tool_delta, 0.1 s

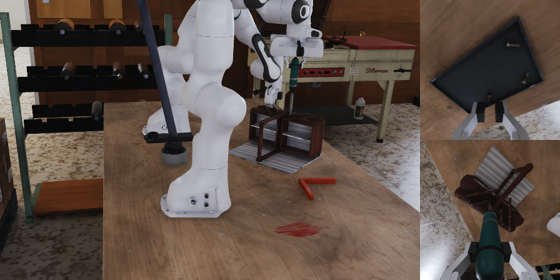R 340 305 1709, 0 100 0, -100 0 4, 30. L 350 634 2292, 0 100 0, 38 0 93, 14. Camera 674, 1 34 94, 100 -3 0

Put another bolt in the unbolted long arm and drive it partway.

R500500506500500500470 L500500500
